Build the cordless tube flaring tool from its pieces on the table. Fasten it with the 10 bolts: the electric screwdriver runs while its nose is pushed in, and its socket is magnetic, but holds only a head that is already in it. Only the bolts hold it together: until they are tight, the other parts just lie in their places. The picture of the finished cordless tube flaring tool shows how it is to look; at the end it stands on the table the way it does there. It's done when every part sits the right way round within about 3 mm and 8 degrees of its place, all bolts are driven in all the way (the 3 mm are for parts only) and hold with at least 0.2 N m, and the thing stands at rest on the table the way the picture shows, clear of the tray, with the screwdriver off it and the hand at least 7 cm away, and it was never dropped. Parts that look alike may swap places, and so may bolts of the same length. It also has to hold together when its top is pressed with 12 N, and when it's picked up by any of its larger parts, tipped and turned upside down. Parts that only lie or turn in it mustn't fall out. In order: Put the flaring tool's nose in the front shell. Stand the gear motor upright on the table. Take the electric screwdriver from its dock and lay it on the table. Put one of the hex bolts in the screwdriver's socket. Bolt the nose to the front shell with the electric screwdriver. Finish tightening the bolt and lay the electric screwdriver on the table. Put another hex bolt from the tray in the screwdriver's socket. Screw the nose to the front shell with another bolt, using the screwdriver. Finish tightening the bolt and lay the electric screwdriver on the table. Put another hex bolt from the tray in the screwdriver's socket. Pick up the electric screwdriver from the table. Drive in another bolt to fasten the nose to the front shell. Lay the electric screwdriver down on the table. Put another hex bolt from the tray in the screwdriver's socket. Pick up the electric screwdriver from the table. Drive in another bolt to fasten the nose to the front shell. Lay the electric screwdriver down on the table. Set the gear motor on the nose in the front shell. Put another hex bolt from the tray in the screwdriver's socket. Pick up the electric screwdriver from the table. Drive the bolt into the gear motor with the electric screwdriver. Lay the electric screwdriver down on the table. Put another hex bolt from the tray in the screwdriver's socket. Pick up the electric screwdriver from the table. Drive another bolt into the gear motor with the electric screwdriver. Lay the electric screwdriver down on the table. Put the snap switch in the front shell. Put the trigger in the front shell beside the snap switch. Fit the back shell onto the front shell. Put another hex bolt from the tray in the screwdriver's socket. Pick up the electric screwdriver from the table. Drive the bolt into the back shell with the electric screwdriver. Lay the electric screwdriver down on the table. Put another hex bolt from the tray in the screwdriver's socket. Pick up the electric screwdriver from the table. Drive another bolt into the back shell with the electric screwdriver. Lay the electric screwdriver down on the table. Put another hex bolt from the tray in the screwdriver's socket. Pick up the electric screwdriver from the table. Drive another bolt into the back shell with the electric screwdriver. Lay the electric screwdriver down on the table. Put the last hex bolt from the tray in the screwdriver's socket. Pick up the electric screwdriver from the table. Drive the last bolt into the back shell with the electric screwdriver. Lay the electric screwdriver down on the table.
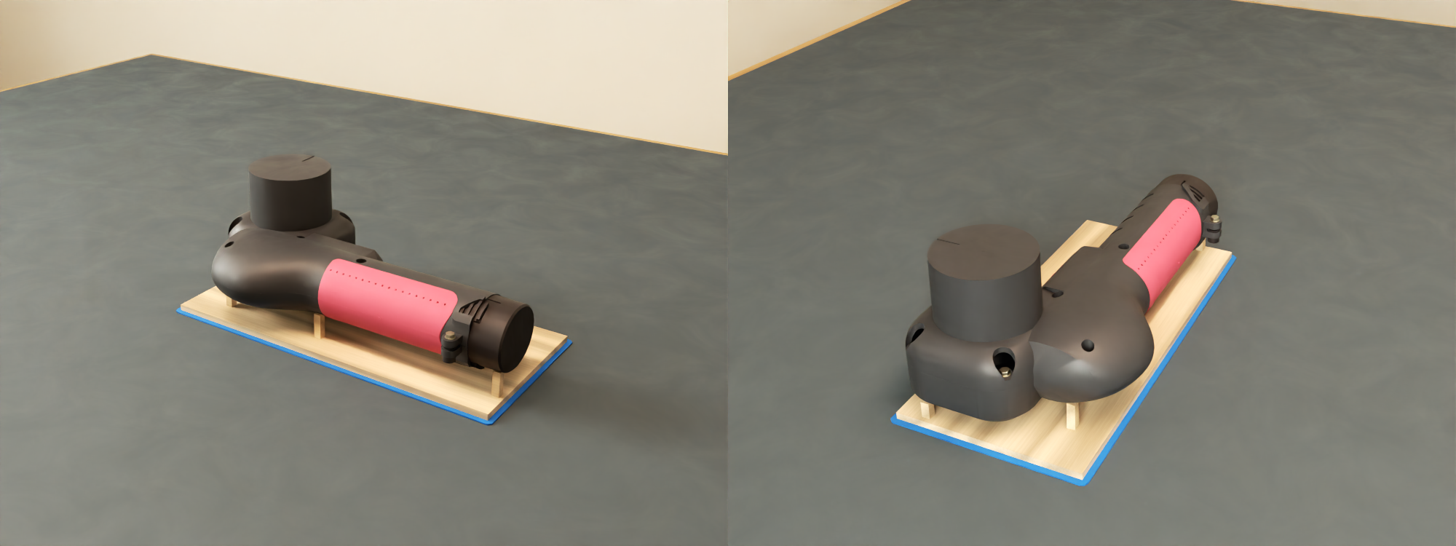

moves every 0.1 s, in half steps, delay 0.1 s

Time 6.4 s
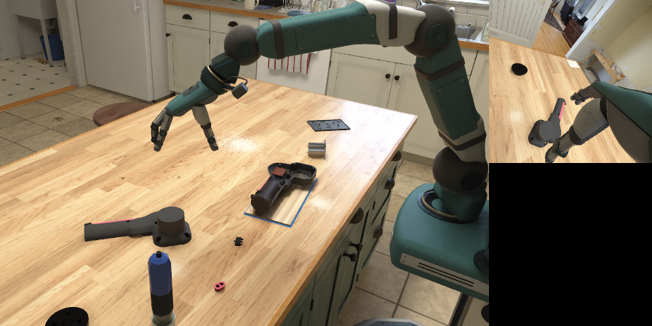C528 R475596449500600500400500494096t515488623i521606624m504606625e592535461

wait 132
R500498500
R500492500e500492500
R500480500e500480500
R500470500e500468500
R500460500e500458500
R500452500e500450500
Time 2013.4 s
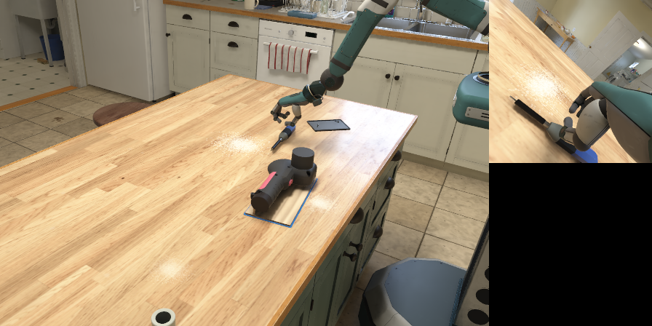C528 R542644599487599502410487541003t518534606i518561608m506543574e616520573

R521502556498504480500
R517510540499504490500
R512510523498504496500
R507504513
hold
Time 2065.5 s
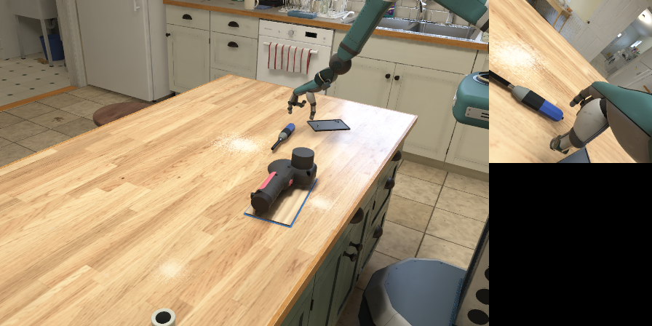C528 R563641621497600499418498557045t515506622i515588624m506544575e627512585

R579498561498526504500t501510485i501490484
R577494563496526504500t501512488i501491490
R577492563498526504500t501513494i501490496
R581494563498526504500i501490499
R579498559498526504500t501510499i501489500
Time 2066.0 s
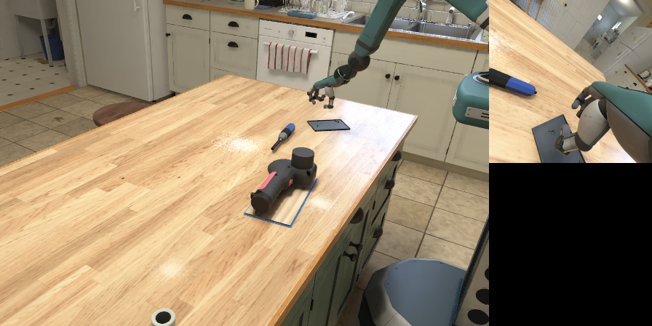C528 R581640635493600498431497573021t517522607i517572608m506544575e634509592

R566506550498522504500i501495500
R551514539500516502500i501495500
R534520527500510500500t500499500i500499499
R523520516t500499499i501493497m500500498
R511510509500502500500t500507496i502487494m500500497
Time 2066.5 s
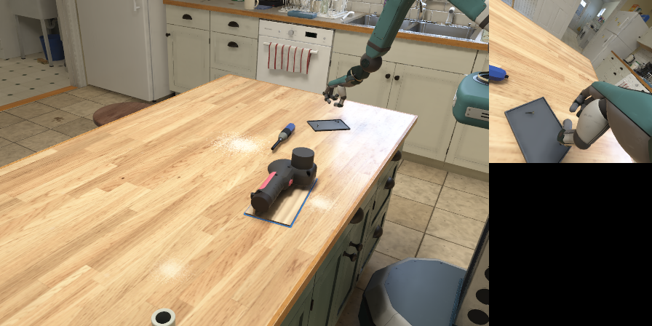C528 R594643645491600497443497582009t517529606i518563607m506543574e641510599

Rt501513494i503484492m500500497
Ri502491496m500500497
Rt500496503i498510505m500500502
Rt500494503m500500502
Rt500493504
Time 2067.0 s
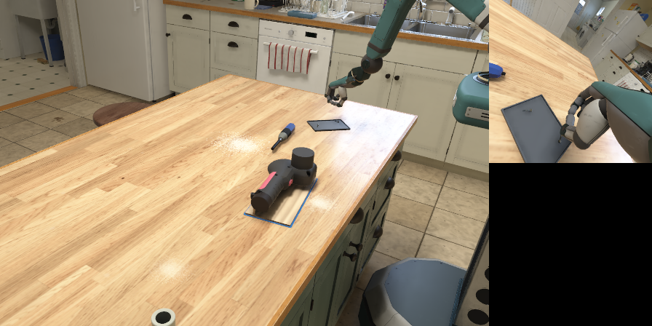C528 R595643645491600498444497583002t518534604i519559606m506543573e641511600

Rm500500502
hold
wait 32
R494508495500498498500
R485518489500492496500
R474528482501486494500
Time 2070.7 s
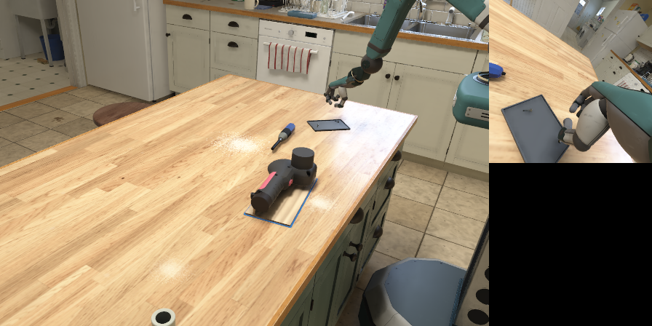C528 R595644645491600498443497582006t518531606i518563608m506543574e641511600

R464534475503482492500
R458540470501480492500
R455542468501480492500
R457544468501480492500
R462548471503482494500
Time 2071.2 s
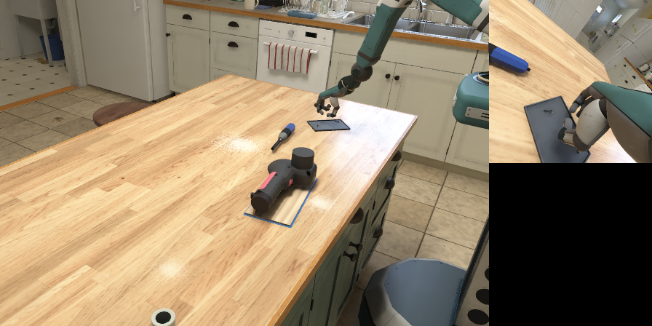C528 R585654638499600498430501571006t518531606i518563608m506543574e632521598

R474542480502488496500
R487530491500494498500
R496516498
R500508498
R500506496i500501501
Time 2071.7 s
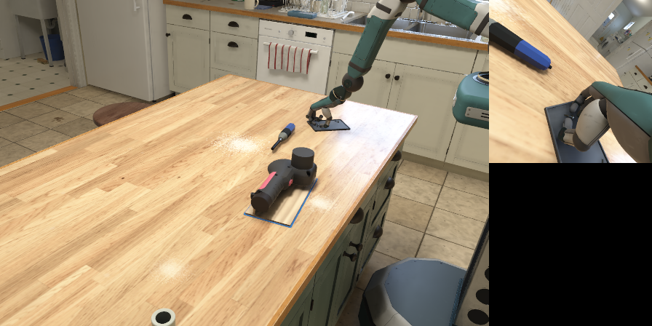C528 R580662635502600499425502566006t518531606i518562607m506543574e628527598

hold
hold
Rt500501500
Rt499505500i500497501
Ri500496501
R502506498t500504500
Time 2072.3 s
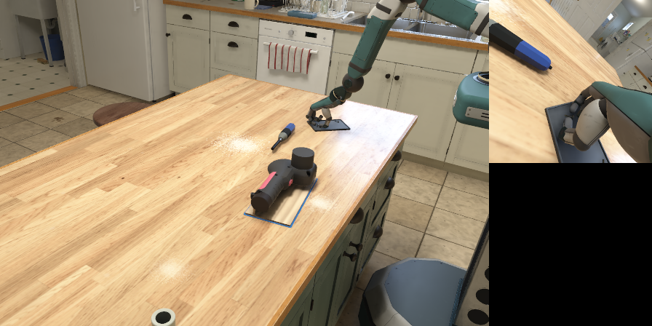C528 R580662635501600499425502566002t517535606i518560607m506543574e628527598

Ri500496501
Ri500496501
Rt500496500i500496501
Rt500496500i500496501
Ri500496501
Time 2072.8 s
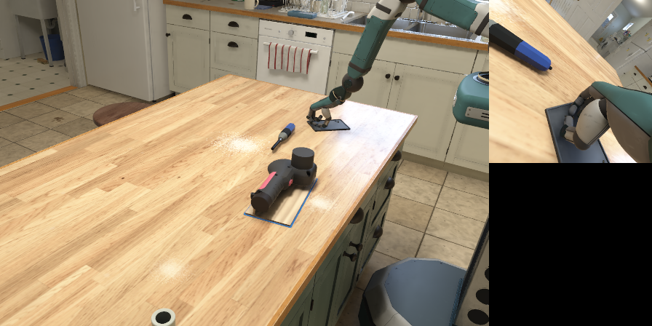C528 R580662635501600499425502566000t518534606i519555607m506543574e628527598

Ri500496501
Rt500502499i500500501m500500499
Rt500504499i500499499m500500497
Rt500505499i500499499
Rm500500497
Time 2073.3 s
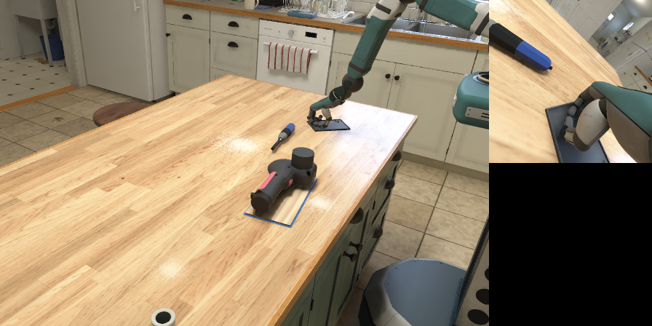C528 R580662635501600499425502566000t518535606i519552606m506543573e628527598

Rm500500497
Ri500499501m500500497
Rm500500497
Rt500502499m500500497
Ri500498500
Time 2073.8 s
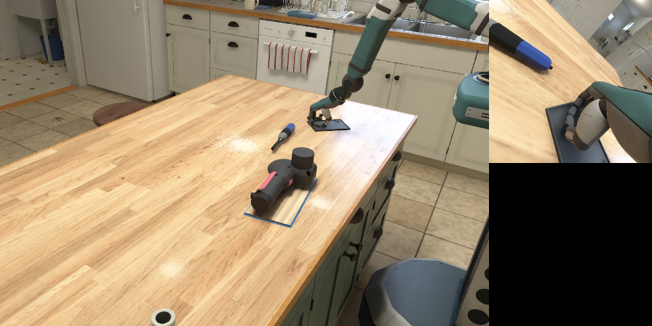C528 R580662635501600499425502566000t518537605i519551606m506543568e628527598

Rt500501500i500499500m500500499
Rt500499500i500501500m500500502
Rt500497500i500503500
Rt500495501i499505500
hold
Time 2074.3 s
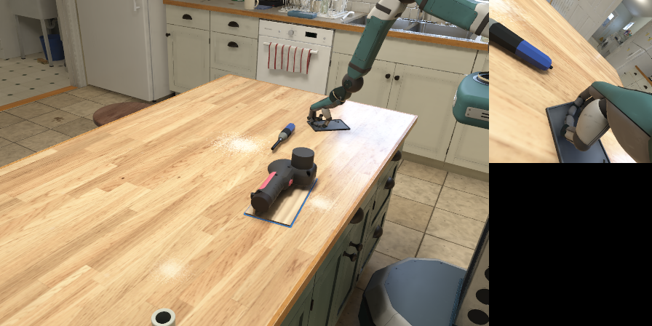C528 R580662635502600499425502566000t518536605i520552605m506543569e628527598

Ri499504501
Rt500497500i499503501
Rt500498501i499503503m500500503
Rt500503501i500499503m500500505
Rt500503501
Rt500504501i500498502
Rt500504500i500497501
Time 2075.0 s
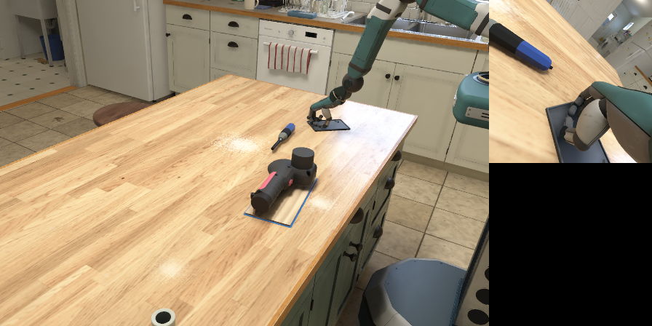C528 R580662635501600499425502566000t518535606i519554607m507543573e628527598

Rt500504500
hold
Rt500499500i500501501
Rt500501499i500499500m500500499
Rt500502498i500498499m500500497
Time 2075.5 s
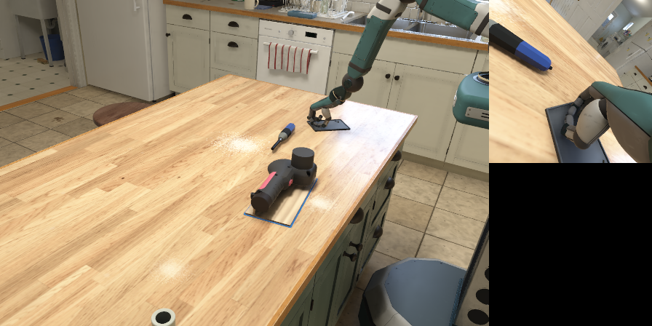C528 R580662635501600499425502566000t518538606i519552607m507543574e628527598

hold
Rm500500497
Rm500500497
Rm500500497
R504504500m500500497
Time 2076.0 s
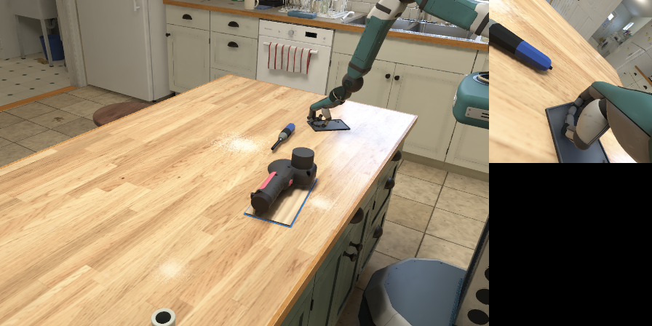C528 R580662635501600499425502566000t518538605i519552606m507544569e628527598

R504502500m500500497
R504500500
R502498500m500501498
R500494500
R500490500i500498499
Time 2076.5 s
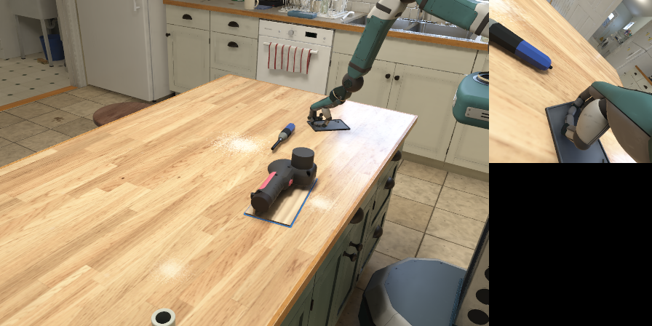C528 R580662635502600498425502566000t518538605i519552607m507544566e628527598

R500486500
R500486500
R500490500
hold
Rt500502500
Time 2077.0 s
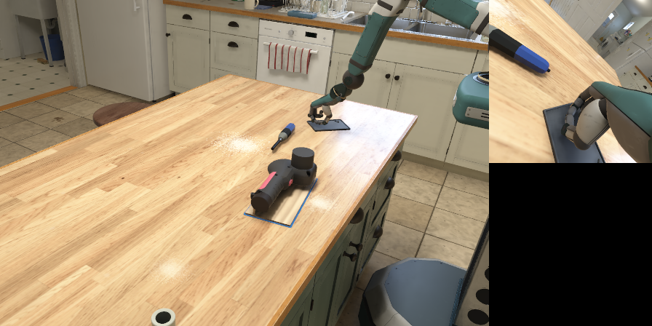C528 R580659635502600498425502566000t518538605i519551607m507545565e629524597

hold
hold
Ri500497499
hold
Rt500503499
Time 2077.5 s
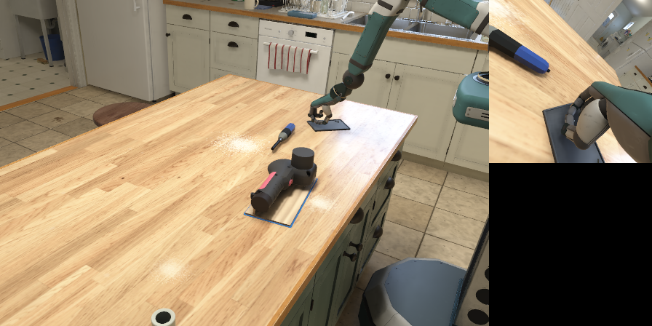C528 R580659635502600498425502566000t518538606i519551607m507545565e629524597

hold
R500498500i501497498
R500484500t501505498i501496498m500500499
R498462496i501495497
R490448479502496504500m500500498
R478446458503494508500
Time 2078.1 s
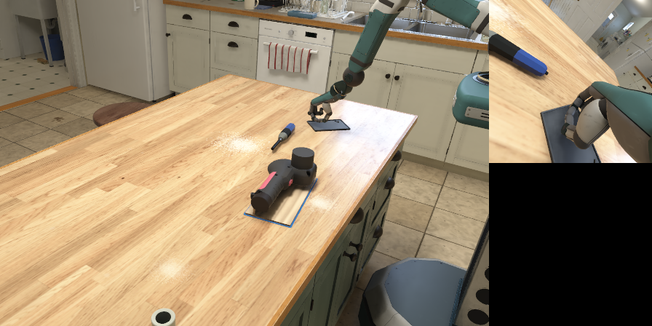C528 R580654634501600499425502566000t518539607i519551607m507545564e630519595

R460462436505490512500
R447484421505486514500
R441498414505486516500
R441500416505486516500
R441502416502486518500t500505497
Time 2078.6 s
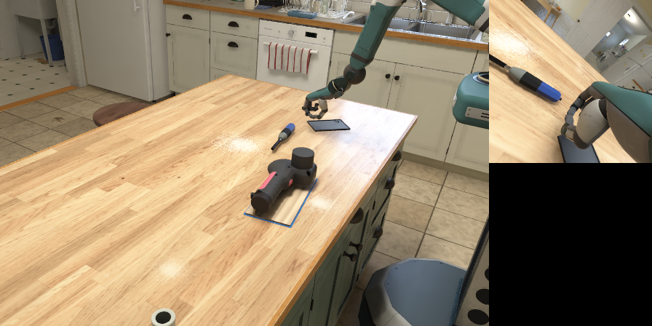C528 R568647617489599503419490557000t518539607i519551607m507545563e624516585

R441502416502486518500
R439502416502486518500
R441500414500486518500
R443500415500486518500
R448498413500486518500
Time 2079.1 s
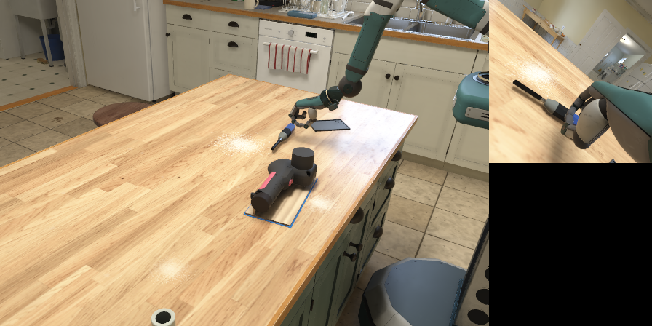C528 R554647598475597503415477548000t518539607i519551607m507545563e618519576

R448498413499486516500
R446498413499486516500
R444502411499484516500
R444506411496486518500
R454530434497490514500
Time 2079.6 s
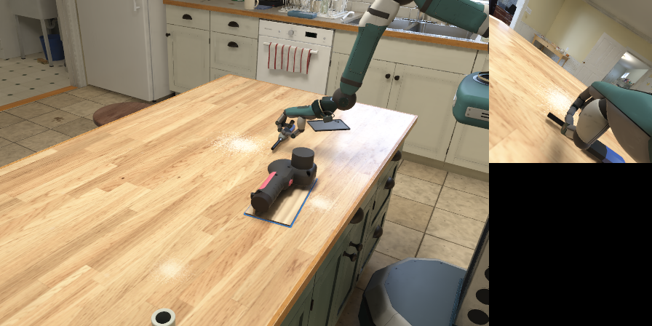C528 R538647574460592497414463535000t518539607i519551607m507545563e610527562

R465560465497494508500
R474564494
R479546512500502502500
R486522519
R495506516
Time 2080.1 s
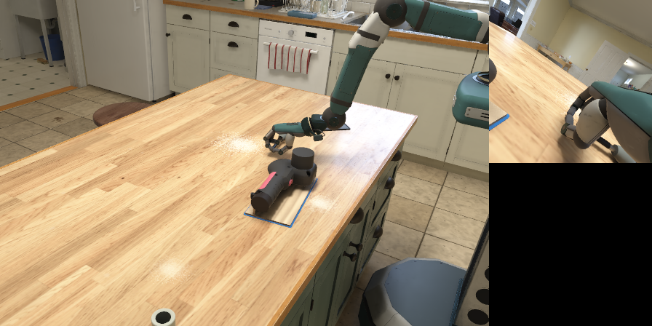C528 R530658569456589495415460533000t518539607i519551607m507545563e606540560

R501500508500502500500
hold
hold
hold
hold
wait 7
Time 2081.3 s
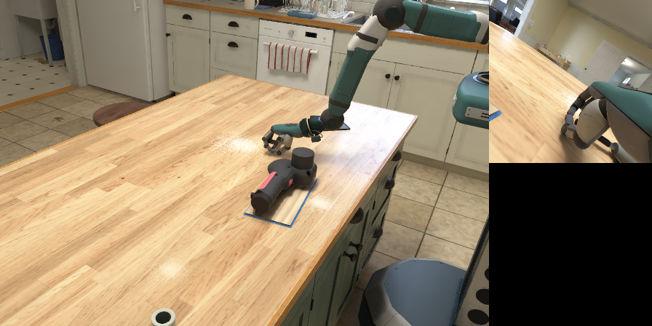C528 R529659571455589495415459534000t518539607i519551607m507545563e606541561

hold
hold
hold
hold
hold
hold
hold
hold
hold
hold
hold
hold
hold
hold
hold
hold
hold
hold
hold
hold
hold
hold
Rt499504498
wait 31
Rt500505498
hold
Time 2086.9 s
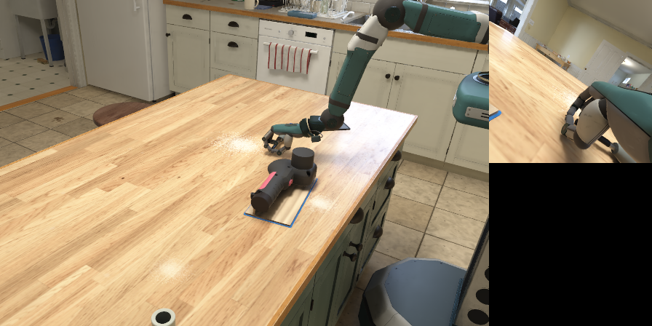C528 R529659571455589495415459534000t517539607i519551607m507545563e606541561

hold
Rt501505497i501496498
hold
hold
hold
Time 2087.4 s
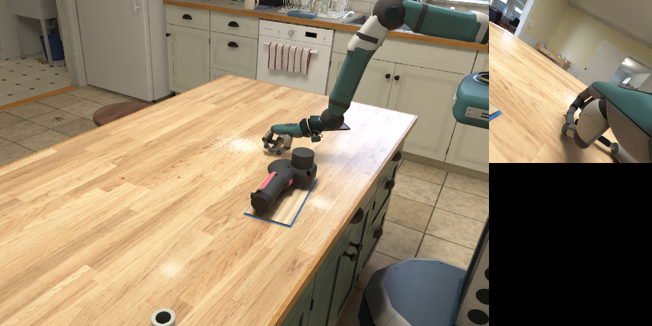C528 R529659571455589495415459534000t517540606i520550607m507545563e606541561

hold
hold
hold
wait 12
R500498500
R500496502
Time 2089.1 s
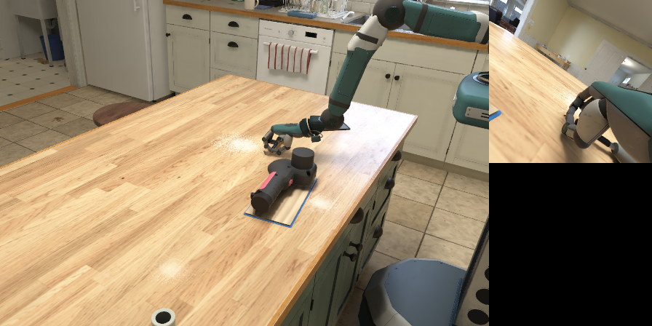C528 R529659571455589495415459534000t517540606i520550607m507545563e606541561

R500494502
hold
hold
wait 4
R502500500
hold
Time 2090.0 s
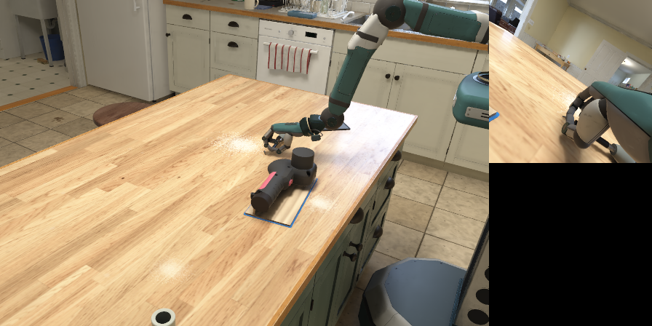C528 R529658571455589495415459534000t517540606i520550607m507545563e606540561

R504502500
hold
hold
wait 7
R500498500
R498496502
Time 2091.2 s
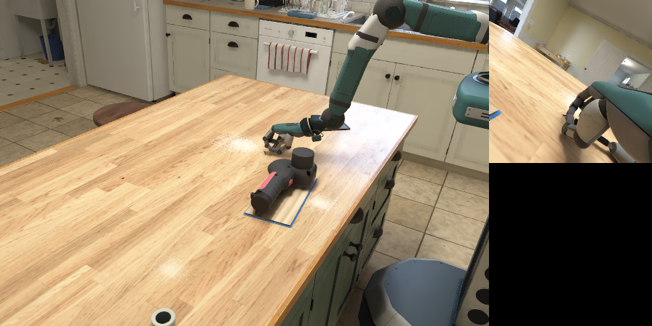C528 R530658571455589496415459534000t517540606i520550607m507545563e606540562

hold
R500498504
R502500504500500502500
R502500504500500504500
R502500502502500504500
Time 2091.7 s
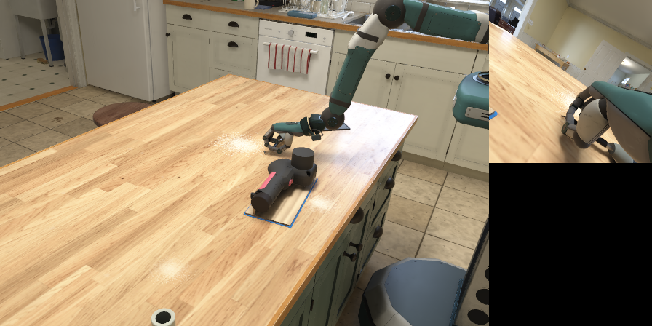C528 R530658572455589496416459534000t517540606i520550607m507545563e606540562

R502498500502500504500
R504498500502500504500
R504500500501500506500
R502502500501500506500
R498502500502500504500
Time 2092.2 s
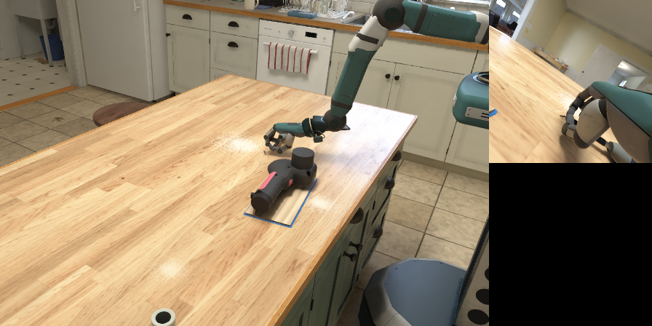C528 R530658572451587497418455534000t517540606i520550607m507545563e606541562

R498500502502500504500
R498498502502500504500
R500498500
R500498500500500502500
hold
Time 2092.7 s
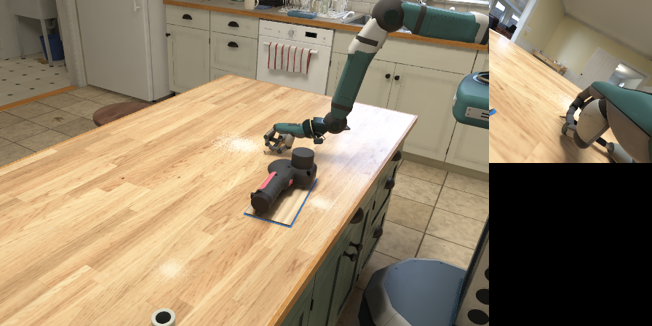C528 R530658572448586498419452533000t517540606i520550607m507545563e606543562

hold
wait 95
R500490496t501509495i501493495m500500501
R497470488500498500500t502515491i502487491m500500502
R487454491499498492500t502514492i502488492
R475448506498498478500t502505496i501497496m500499505
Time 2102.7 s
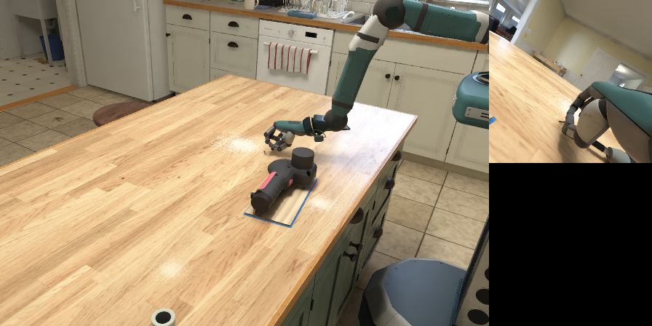C528 R529653571449586497418453533000t517541606i520550607m507545564e607537561

R462454525497500464500t501495499i499508499m499500506
R448474538496500451500t500490501i498512500m499500506
R446490541494500449500i498511502m500500506
R457500536494500455500t500494501m500500502
R471508528497500468500t500498500m500500502
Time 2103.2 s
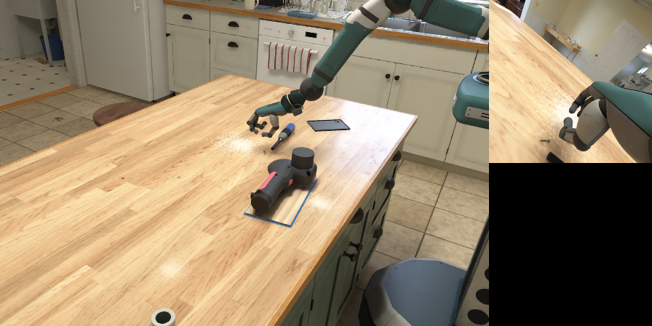C528 R519647578481598494407484534005t518532607i518561607m506544572e609530563

R486520517498500482500m500500502
R497524510499500492500m500500502
hold
hold
hold
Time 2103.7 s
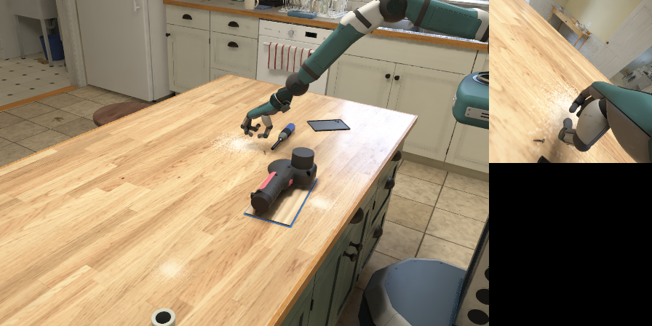C528 R517651581493600493406496534006t518532606i518563608m506544574e608536564

hold
hold
R500500500
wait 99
R502502498t500499500
R511508491498500498500
R522518482496502498500
R531528473492504495500
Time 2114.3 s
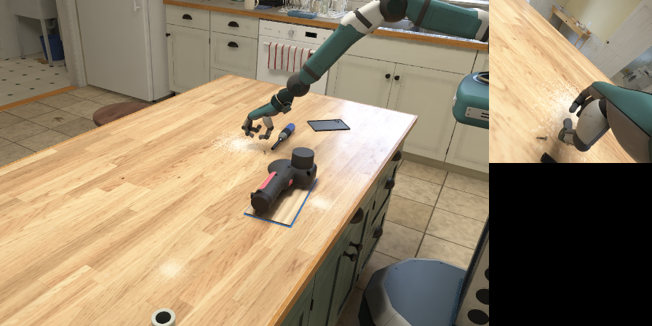C528 R519653579494599491406498535007t518531606i518563608m506544574e608536564

R537536467492504495500
R533542471494504495500
R522542480496502496500
R511532491
R504518498
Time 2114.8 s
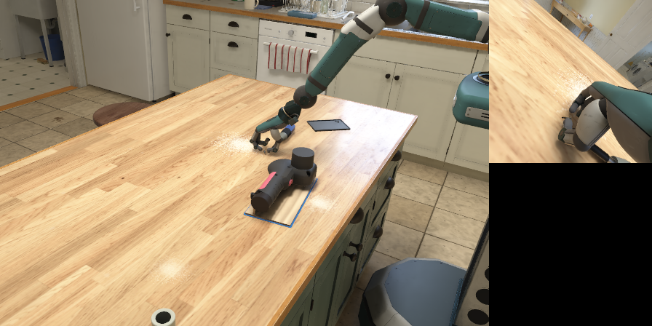C528 R526662573497599487407502537007t518531606i518563608m506544574e607538562

Ri500501500
hold
Rt500505500i500496501
Ri500496501
hold
Ri500495500
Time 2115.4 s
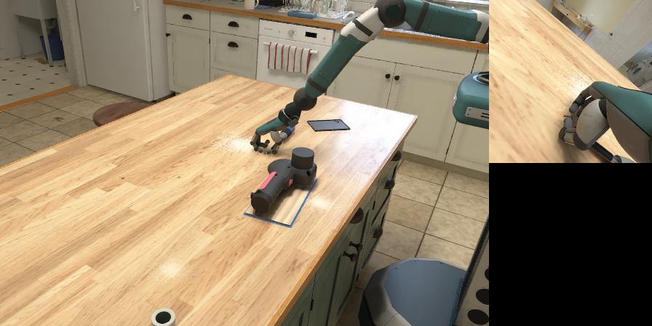C528 R525662573497599487407502537002t518535606i518560608m506544574e606539562

Rt500501500i500495500
Rt500501500i501495500
Rt500497500i500504500
Rt500496500i499506500
Rt500495500i499507500
